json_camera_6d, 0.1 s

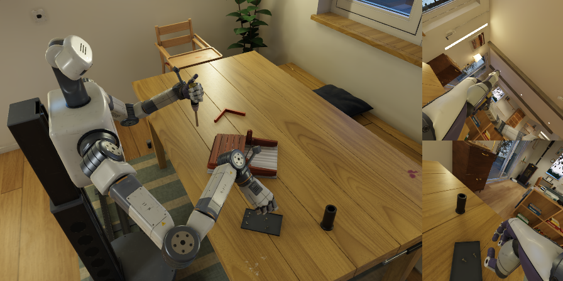R 189 232 1113, 22 66 72, 67 43 -60, 6, tips 18 31 106, 18 63 108, 6 43 74, -10 40 66, -21 39 60. L -94 -186 1266, -25 42 -87, -92 19 36, 0, tips 69 -93 80, 22 -49 86, 5 -44 82, -11 -41 78, -29 -46 75. Base. Camera 1037, -7 -77 -63
{"right": {"position": [0.189, 0.232, 1.113], "rotation": [0.706, -0.616, 0.350, 0.673, 0.429, -0.602], "gripper": 0.006, "thumb": [0.018, 0.031, 0.106], "index": [0.018, 0.063, 0.108], "middle": [0.006, 0.043, 0.074], "ring": [-0.010, 0.040, 0.066], "little": [-0.021, 0.039, 0.060]}, "left": {"position": [-0.094, -0.186, 1.266], "rotation": [-0.313, -0.888, -0.338, -0.916, 0.187, 0.356], "gripper": 0.000, "thumb": [0.069, -0.093, 0.080], "index": [0.022, -0.049, 0.086], "middle": [0.005, -0.044, 0.082], "ring": [-0.011, -0.041, 0.078], "little": [-0.029, -0.046, 0.075]}, "base": [0.000, 0.000, 0.000]}

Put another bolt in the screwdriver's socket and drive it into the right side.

{"right": {"position": [0.190, 0.237, 1.119], "rotation": [0.706, -0.616, 0.349, 0.673, 0.429, -0.602], "gripper": 0.020, "thumb": [0.017, 0.022, 0.107], "index": [0.017, 0.073, 0.108], "middle": [0.006, 0.043, 0.074], "ring": [-0.010, 0.040, 0.065], "little": [-0.021, 0.039, 0.059]}, "left": {"position": [-0.094, -0.183, 1.262], "rotation": [-0.315, -0.885, -0.342, -0.915, 0.187, 0.358], "gripper": 0.000, "thumb": [0.065, -0.095, 0.080], "index": [0.022, -0.048, 0.083], "middle": [0.005, -0.044, 0.077], "ring": [-0.011, -0.042, 0.075], "little": [-0.029, -0.045, 0.074]}, "base": [0.000, 0.000, 0.000]}
